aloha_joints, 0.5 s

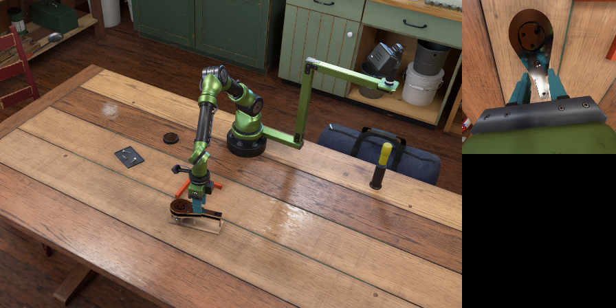R joints 13 40 31 84 -43 73 -101, 482 66 98, 0 0 -100, -97 -24 0, 36. Camera 1486 705 1348, -67 -35 -65, -49 87 3
[0.225, 0.695, 0.546, 1.474, -0.749, 1.275, -1.767, 0.39]

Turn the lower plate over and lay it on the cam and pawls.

[0.170, 0.701, 0.548, 1.497, -0.748, 1.245, -1.689, 0.43]
